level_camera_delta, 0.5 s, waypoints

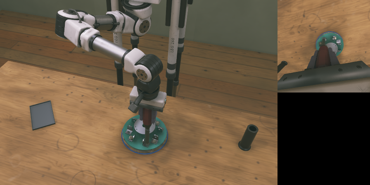R 24 686 575, 0 100 1, -95 0 32, 31. Base. Camera 869, -1 70 71, 100 1 0

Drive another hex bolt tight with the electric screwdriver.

R500508500500500500469 B500500500
